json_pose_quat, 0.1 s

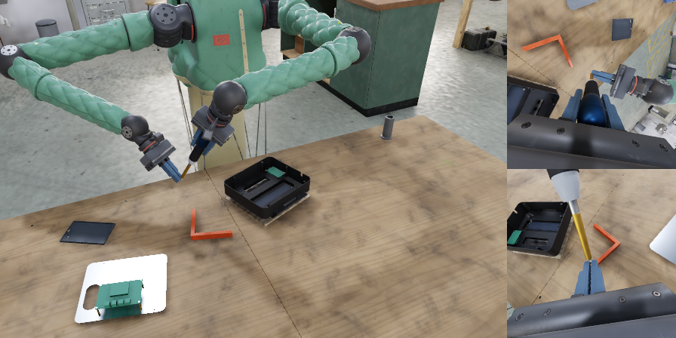R 611 -378 150, 54 44 -72, 65 -76 2, 2. L 688 -310 293, -41 -34 -85, -65 -55 53, 34. Camera 1693 -548 913, -76 31 -57, 39 92 -2
{"right": {"position": [0.611, -0.378, 0.150], "rotation": [0.122, -0.868, -0.324, -0.355], "gripper": 0.002}, "left": {"position": [0.688, -0.310, 0.293], "rotation": [0.250, 0.872, -0.405, -0.117], "gripper": 0.034}}

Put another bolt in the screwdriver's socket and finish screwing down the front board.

{"right": {"position": [0.611, -0.376, 0.150], "rotation": [0.122, -0.868, -0.323, -0.357], "gripper": 0.000}, "left": {"rotation": [0.249, 0.876, -0.396, -0.121], "gripper": 0.000}}
